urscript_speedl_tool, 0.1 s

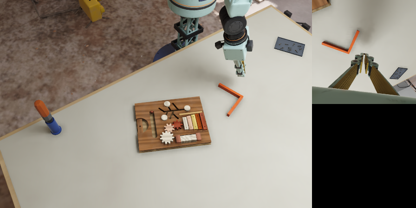R 384 994 832, 33 94 5, 30 -15 94, 6. Base. Camera 1103, -1 83 55, 100 1 0

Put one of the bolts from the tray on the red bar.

speedl(in_tool([0.045, -0.108, -0.026, 0.07, 0.27, 0.07]), a=5)
rq_move(245)
set_base([0.000, 0.000, 0.00])
